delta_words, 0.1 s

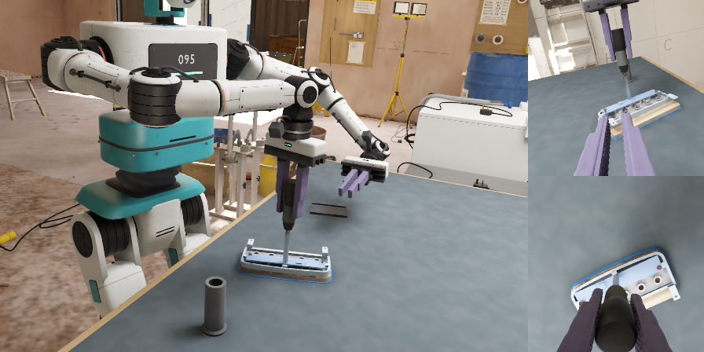R 81 400 945, 0 100 0, -76 0 65, 34. L 250 434 1171, -49 20 -85, -86 5 51, 15. Base. Camera 566, 2 33 95, 100 -6 0

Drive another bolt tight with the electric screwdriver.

R down 6 tipaway 0 close 10 L right 0
